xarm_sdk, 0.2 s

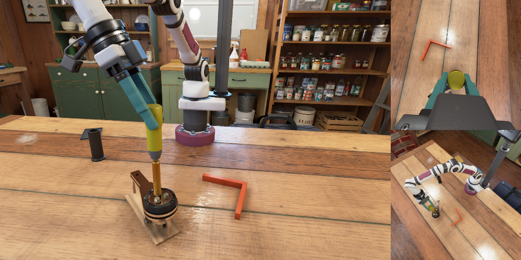R 484 -21 258, 0 46 -89, 100 1 1, 34. Camera 861 99 395, -92 -10 -38, -12 99 1
arm.set_servo_cartesian([483.8, -20.8, 257.6, 179.5, -27.7, 91.0])
arm.set_gripper_position(362)

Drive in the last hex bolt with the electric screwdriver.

arm.set_servo_cartesian([483.9, -20.7, 256.2, 179.7, -27.3, 90.9])
arm.set_gripper_position(255)
